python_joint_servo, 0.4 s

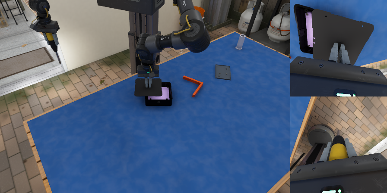R joints 104 46 -116 127 -72 -1 -31, 420 -300 271, 0 0 -100, 34 -94 0, 36. L joints 69 39 -110 123 -70 -32 18, 334 249 94, 1 0 -100, 43 -90 0, 7. Torso joints 849. Base. Camera 1134 644 873, -63 -33 -70, -45 90 -2
right.servo_j([1.813, 0.794, -2.018, 2.211, -1.253, -0.026, -0.545])
right.gripper.move(0.036)
left.servo_j([1.198, 0.674, -1.917, 2.154, -1.229, -0.565, 0.311])
left.gripper.move(0.007)
torso.move(0.849)
base.move(0.000, 0.000, 0.000)

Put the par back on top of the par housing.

right.servo_j([1.816, 0.794, -2.017, 2.215, -1.255, -0.024, -0.541])
right.gripper.move(0.000)
left.servo_j([1.176, 0.734, -1.926, 2.167, -1.208, -0.589, 0.257])
left.gripper.move(0.000)
